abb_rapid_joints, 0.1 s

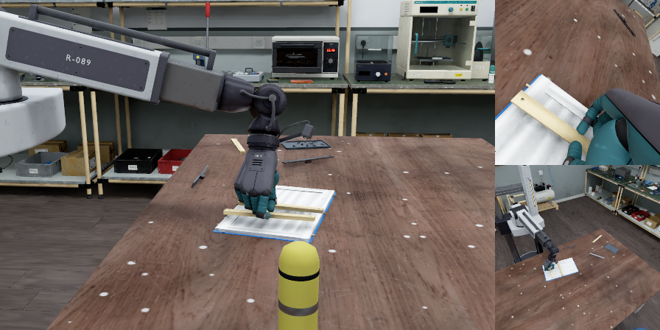R joints -11 75 90 -21 -84 119, 597 41 779, 9 23 -97, -24 -94 -25, 0, tips 18 35 104, 19 60 104, 7 33 70, -8 28 64, -17 31 57. Torso joints 645. Base. Camera 653 -992 1165, -9 96 -26, 100 9 0
MoveAbsJ [-10.6,75.3,90.4,-21.2,-84.5,119.2], vmax, fine, tool0;
g_MoveTo 0.0;
Set_thumb [18.2,34.7,104.5];
Set_index [18.9,60.2,104.3];
Set_middle [6.7,32.6,69.8];
Set_ring [-7.7,28.3,63.9];
Set_little [-17.2,30.9,56.6];
Set_torso [645.0];
Set_base [0.0,0.0,0.0];

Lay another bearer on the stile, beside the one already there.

MoveAbsJ [-10.5,75.1,93.6,-21.0,-84.8,118.8], vmax, fine, tool0;
Set_thumb [18.0,42.5,98.7];
Set_index [19.6,54.5,101.6];
Set_middle [6.6,32.5,70.4];
Set_ring [-7.8,28.4,62.7];
Set_little [-16.8,30.9,57.2];
Set_base [-0.1,0.0,0.0];
